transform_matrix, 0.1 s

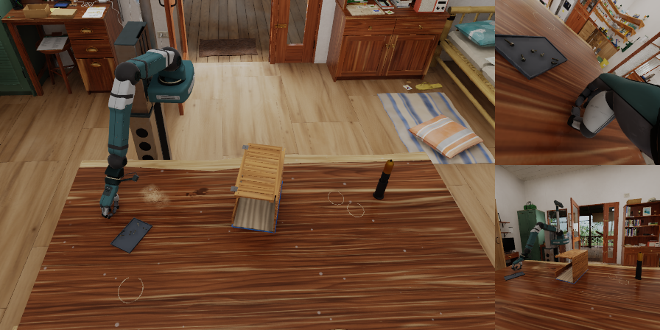R -113 -639 -3, -1 -14 -99, -32 -94 13, 0, tips 18 36 107, 18 58 108, 6 43 74. Base. Camera 491 -1656 1282, -2 72 -69, 100 4 1
matrix: 0.947 -0.321 -0.010 -0.113 -0.319 -0.938 -0.135 -0.639 0.034 0.131 -0.991 -0.003; gripper: 0.000; thumb: 0.018 0.036 0.107; index: 0.018 0.058 0.108; middle: 0.006 0.043 0.074
base: 0.000 0.000 0.000

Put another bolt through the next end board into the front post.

matrix: 0.947 -0.320 -0.010 -0.111 -0.319 -0.938 -0.135 -0.639 0.034 0.131 -0.991 -0.003
